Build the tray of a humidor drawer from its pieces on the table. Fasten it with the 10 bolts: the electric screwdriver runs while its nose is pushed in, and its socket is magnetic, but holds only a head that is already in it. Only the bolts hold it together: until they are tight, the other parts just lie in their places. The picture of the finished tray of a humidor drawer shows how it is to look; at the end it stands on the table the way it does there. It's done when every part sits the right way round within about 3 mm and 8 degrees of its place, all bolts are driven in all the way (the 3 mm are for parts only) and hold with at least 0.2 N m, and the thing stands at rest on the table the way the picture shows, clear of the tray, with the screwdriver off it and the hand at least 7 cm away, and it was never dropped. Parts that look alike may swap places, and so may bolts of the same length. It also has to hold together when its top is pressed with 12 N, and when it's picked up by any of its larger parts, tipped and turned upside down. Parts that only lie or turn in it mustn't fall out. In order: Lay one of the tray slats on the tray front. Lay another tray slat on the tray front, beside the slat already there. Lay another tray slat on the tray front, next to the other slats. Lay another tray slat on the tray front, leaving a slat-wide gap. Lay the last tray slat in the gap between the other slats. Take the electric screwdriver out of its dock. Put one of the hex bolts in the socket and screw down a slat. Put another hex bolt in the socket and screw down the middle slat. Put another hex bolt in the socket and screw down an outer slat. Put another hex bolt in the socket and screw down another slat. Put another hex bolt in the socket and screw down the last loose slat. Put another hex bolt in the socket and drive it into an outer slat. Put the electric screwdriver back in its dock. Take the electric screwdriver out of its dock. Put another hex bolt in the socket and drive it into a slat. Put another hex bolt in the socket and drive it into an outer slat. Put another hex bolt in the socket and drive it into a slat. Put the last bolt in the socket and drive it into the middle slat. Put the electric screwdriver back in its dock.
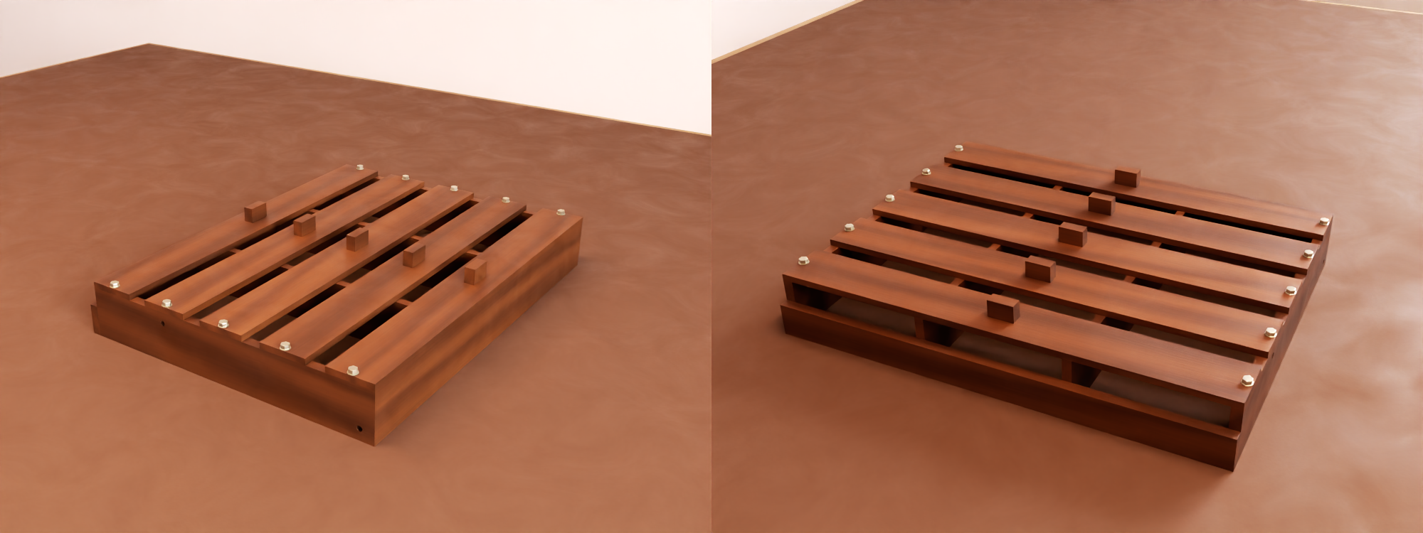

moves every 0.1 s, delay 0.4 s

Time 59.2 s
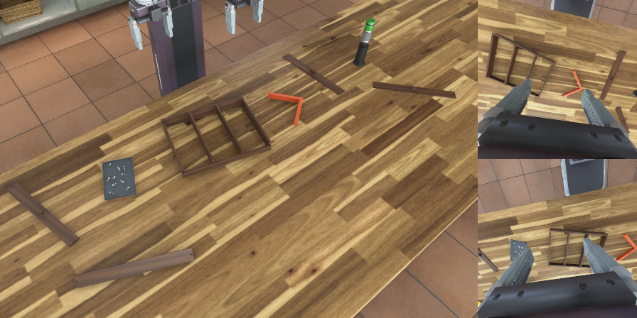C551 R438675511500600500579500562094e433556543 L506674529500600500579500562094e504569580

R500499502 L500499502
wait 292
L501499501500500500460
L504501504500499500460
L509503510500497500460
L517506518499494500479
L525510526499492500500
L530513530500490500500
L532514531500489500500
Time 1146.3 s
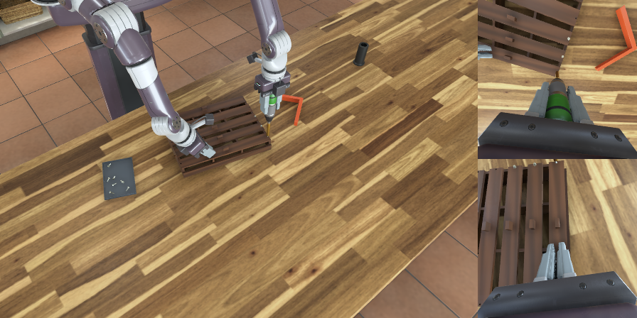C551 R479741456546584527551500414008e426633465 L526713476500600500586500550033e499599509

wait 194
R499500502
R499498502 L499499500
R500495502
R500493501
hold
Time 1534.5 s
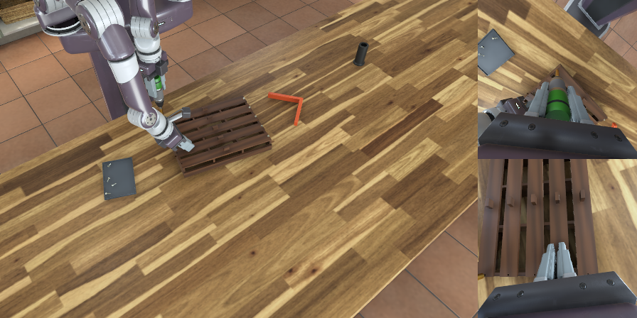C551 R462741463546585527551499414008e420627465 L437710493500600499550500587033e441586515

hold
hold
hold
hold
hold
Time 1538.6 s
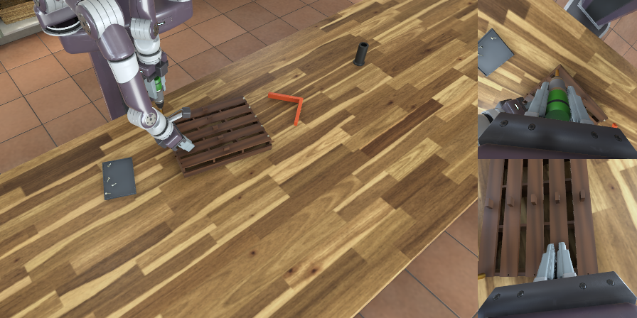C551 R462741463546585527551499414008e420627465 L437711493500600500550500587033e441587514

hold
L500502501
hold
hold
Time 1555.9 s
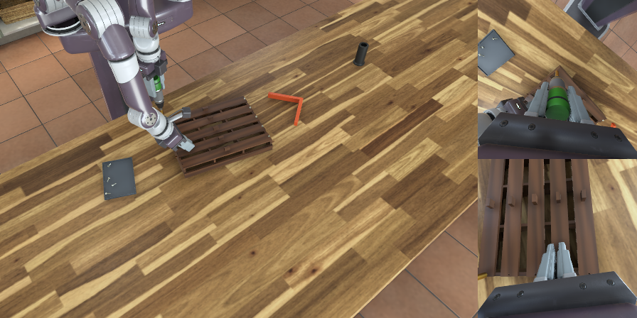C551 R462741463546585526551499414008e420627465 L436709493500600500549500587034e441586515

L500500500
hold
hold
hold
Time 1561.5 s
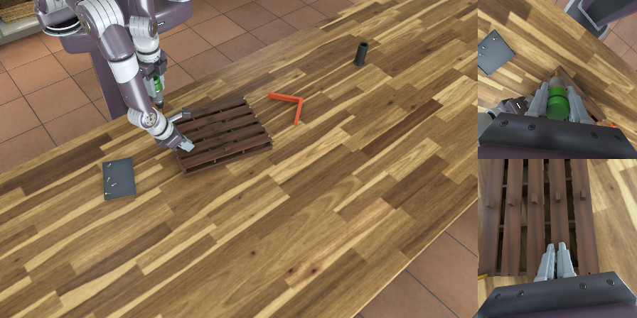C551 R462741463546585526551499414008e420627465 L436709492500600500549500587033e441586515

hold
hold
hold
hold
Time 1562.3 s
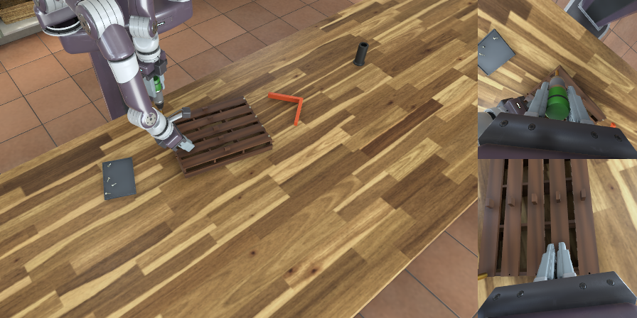C551 R462741463546585526551499414008e420627465 L436709492500600500549500587033e441586515

hold
L500502501
L500501501
hold
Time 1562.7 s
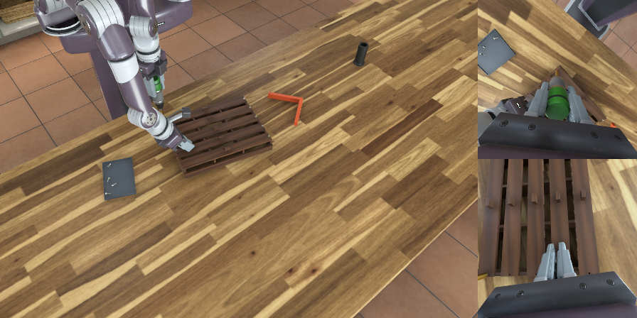C551 R462741463546585526551499414008e420627465 L436709492500600500549500587034e441586515

hold
hold
hold
hold
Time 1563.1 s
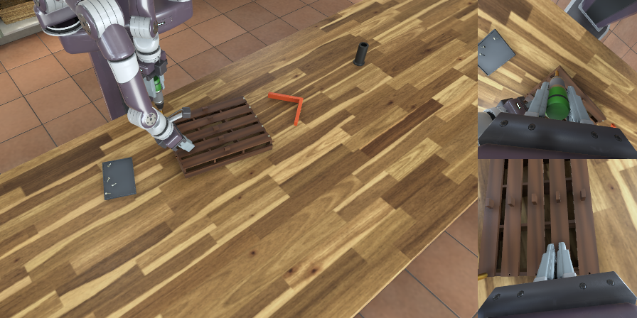C551 R462741463546585526551499414008e420627465 L436709492500600500548500588034e441586515

hold
hold
hold
hold
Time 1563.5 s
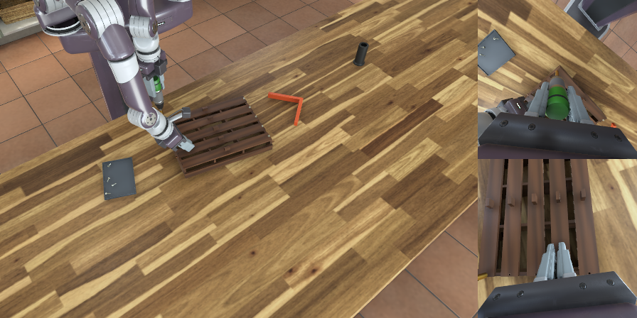C551 R462741463546585526551499414008e420627465 L436709492500600500549500587034e441586515

hold
hold
hold
hold
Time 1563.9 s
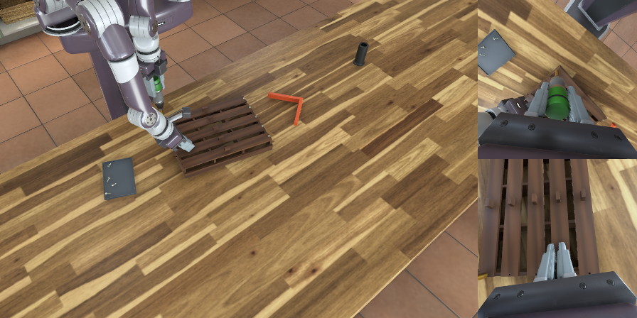C551 R462741463546585526551499414008e420627465 L436709492500600500549500587034e441586515

hold
hold
hold
hold
hold
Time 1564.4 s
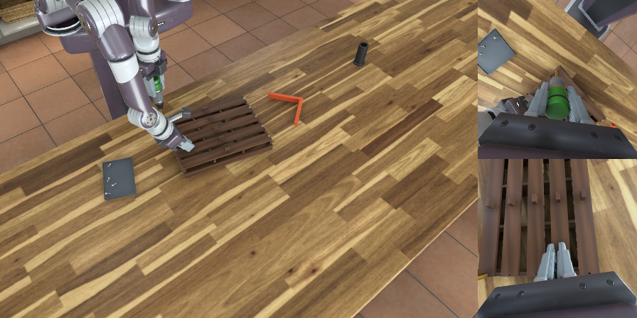C551 R462741463546585526551499414008e420627465 L436709492500600500549500587034e441586515

hold
hold
hold
hold
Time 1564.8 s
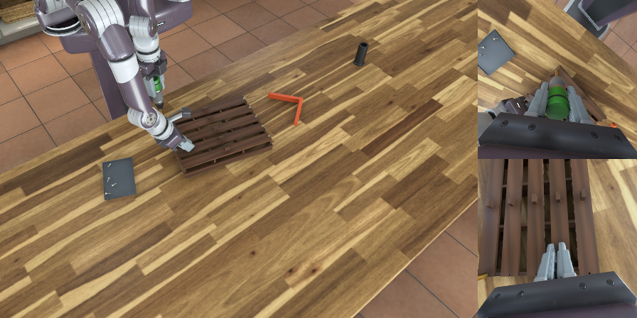C551 R462741463546585526551499414008e420627465 L436709492500600500549500587034e441586515

hold
hold
hold
hold
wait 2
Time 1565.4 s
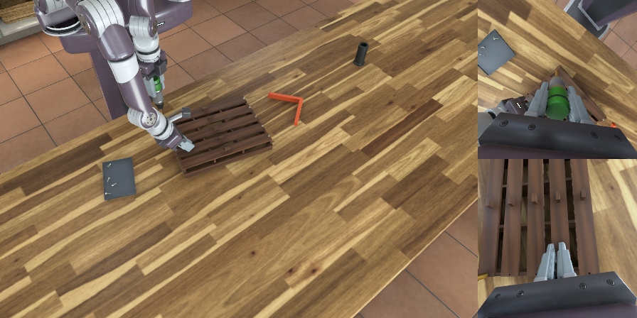C551 R462741463546585526551499414008e420627465 L436709492500600500549500587034e441586515

hold
hold
hold
hold
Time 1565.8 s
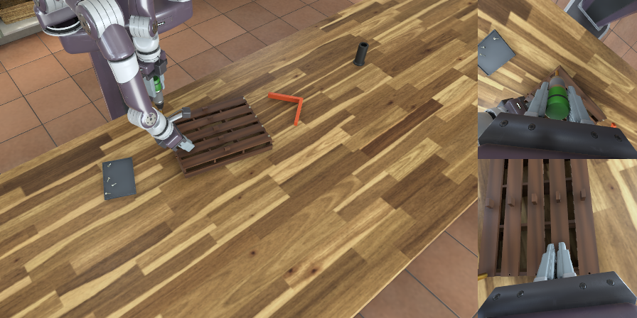C551 R462741463546585526551499414008e420627465 L436709492500600500549500587034e441586515

hold
hold
hold
hold
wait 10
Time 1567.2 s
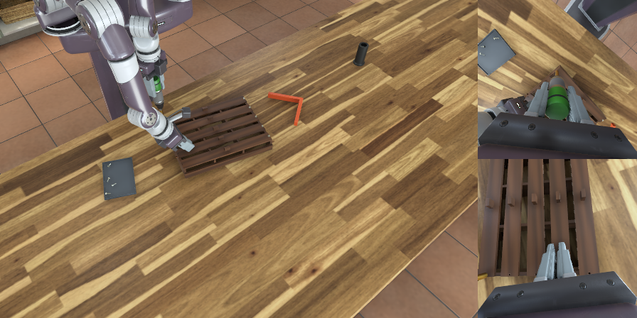C551 R462741463546585526551499414008e420627465 L436709492500600500548500588034e441586515

hold
hold
hold
hold
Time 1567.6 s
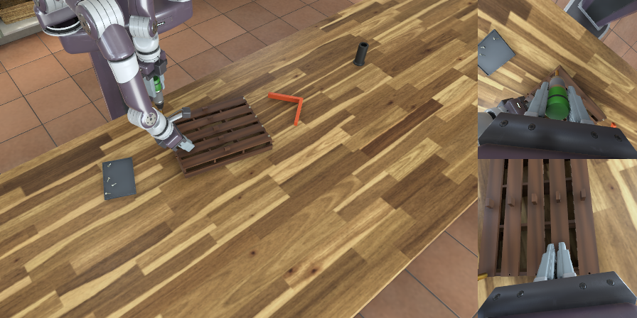C551 R462741463546585526551499414008e420627465 L436709492500600500549500587034e441586515

hold
hold
hold
hold
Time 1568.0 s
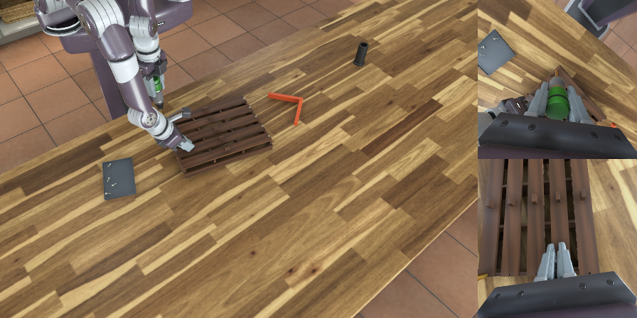C551 R462741463546585526551499414008e420627465 L436709492500600500549500587034e441586515

hold
hold
hold
hold
hold
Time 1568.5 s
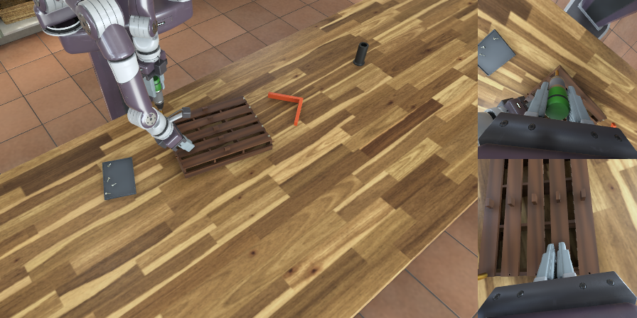C551 R462741463546585526551499414008e420627465 L436709492500600500549500587034e441586515

hold
hold
hold
hold
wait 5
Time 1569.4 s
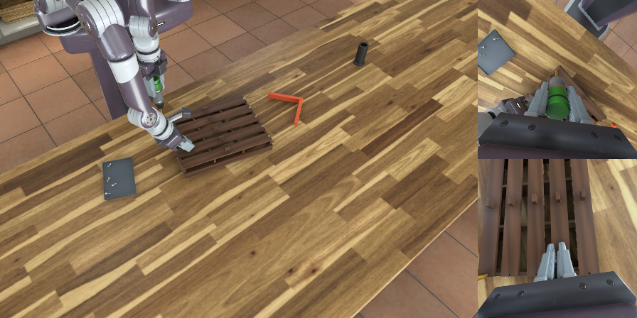C551 R462741463546585526551499414008e420627465 L436709492500600500549500587034e441586515

hold
hold
hold
hold
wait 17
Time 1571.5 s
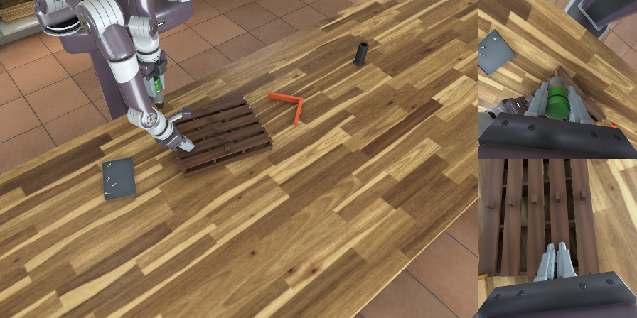C551 R462741463546585526551499414008e420627465 L436709492500600500549500587034e441586515

hold
hold
hold
hold
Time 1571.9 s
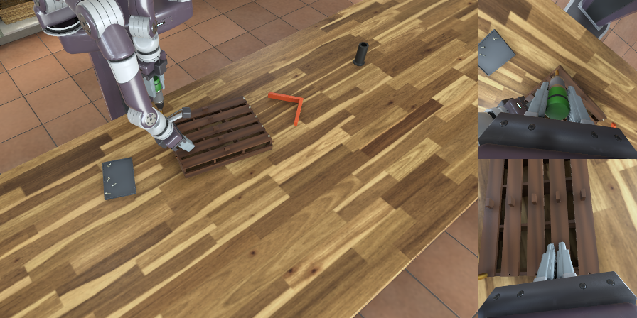C551 R462741463546585526551499414008e420627465 L436709492500600500549500587033e441586515

hold
hold
hold
hold
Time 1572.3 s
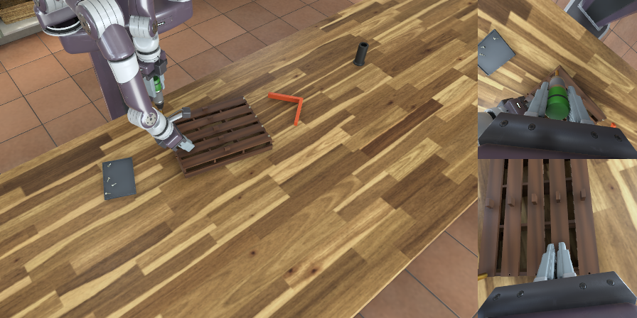C551 R462741463546585526551499414008e420627465 L436709492500600500549500587034e441586515

hold
hold
hold
hold
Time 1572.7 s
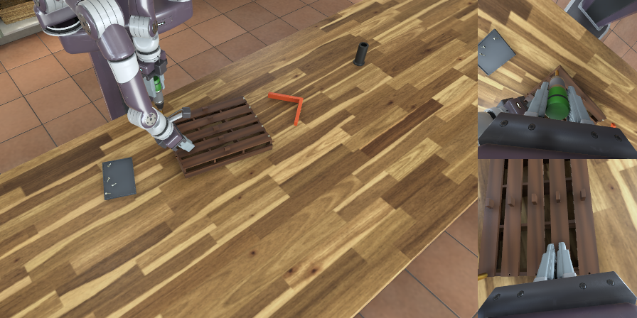C551 R462741463546585526551499414008e420627465 L436709492500600500548500587034e441586515

hold
hold
hold
hold
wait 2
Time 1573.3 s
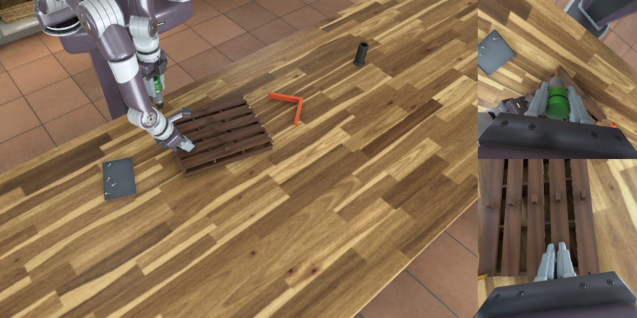C551 R462741463546585526551499414008e420627465 L436709492500600500549500587034e441586515

hold
hold
hold
hold
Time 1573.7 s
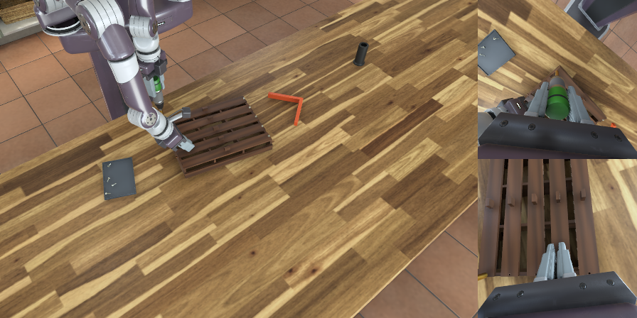C551 R462741463546585526551499414008e420627465 L436709492500600500549500587034e441586515

hold
hold
hold
hold
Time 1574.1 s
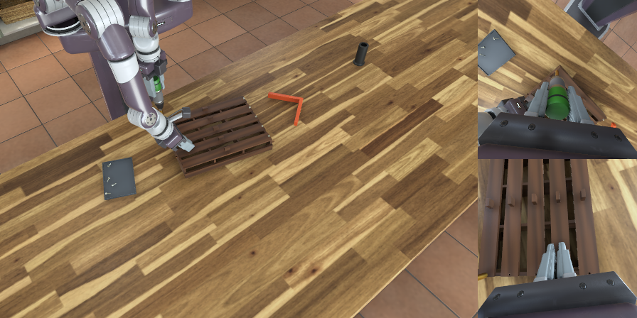C551 R462741463546585526551499414008e420627465 L436709492500600500549500587034e441586515

hold
hold
hold
hold
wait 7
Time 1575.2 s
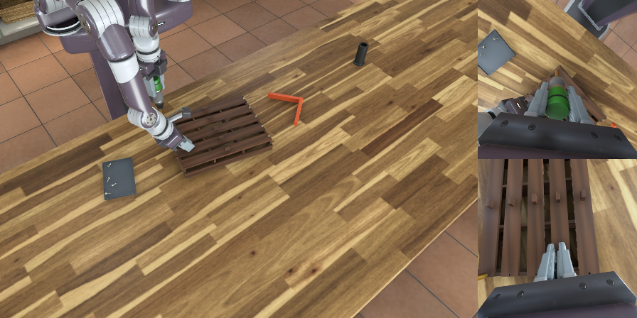C551 R462741463546585526551499414008e420627465 L436709492500600500549500587034e441586515

hold
hold
hold
hold
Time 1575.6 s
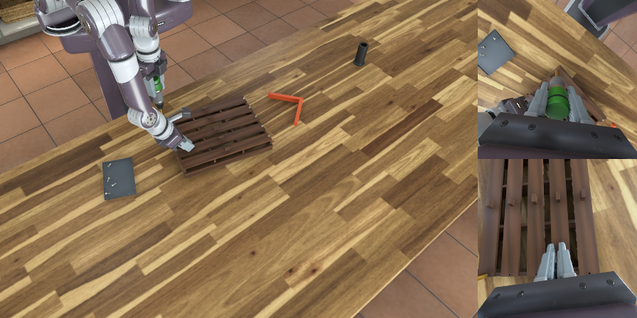C551 R462741463546585526551499414008e420627465 L436709492500600500549500587034e441586515

hold
hold
hold
hold
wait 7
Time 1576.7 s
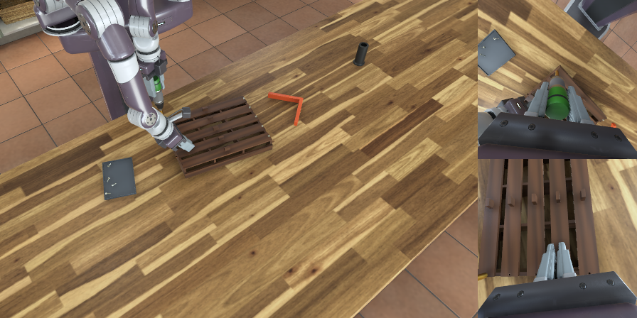C551 R462741463546585526551499414008e420627465 L436709492500600500549500587034e441586515

hold
hold
hold
hold
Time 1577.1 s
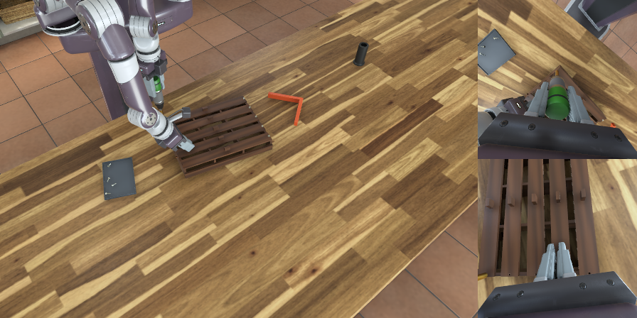C551 R462741463546585526551499414008e420627465 L436709492500600500549500587034e441586515

hold
hold
hold
hold
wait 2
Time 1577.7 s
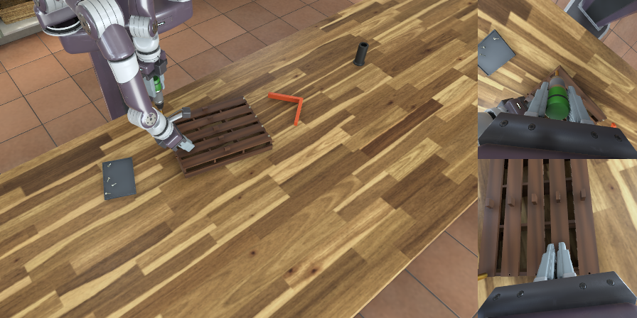C551 R462741463546585526551499414008e420627465 L436709492500600500549500587034e441586515

hold
hold
hold
hold
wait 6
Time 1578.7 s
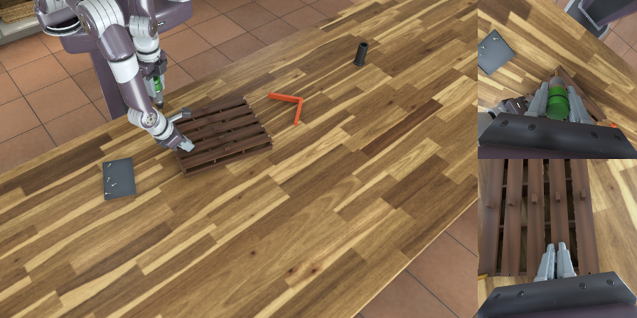C551 R462741463546585526551499414008e420627465 L436709492500600500549500587034e441586515

hold
hold
hold
hold
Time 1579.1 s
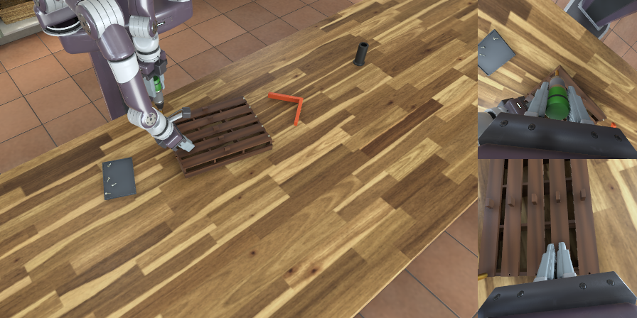C551 R462741463546585526551499414008e420627465 L436709492500600500549500587034e441586515

hold
hold
hold
hold
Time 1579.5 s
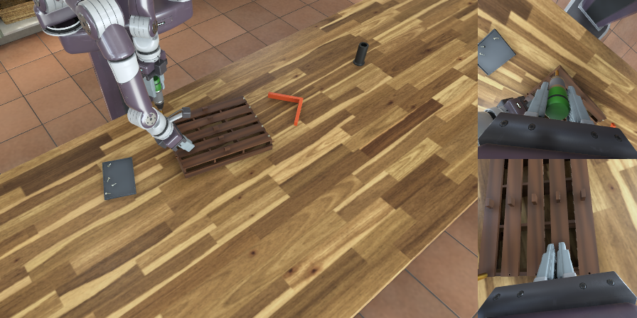C551 R462741463546585526551499414008e420627465 L436709492500600500548500588034e441586515

hold
hold
hold
hold
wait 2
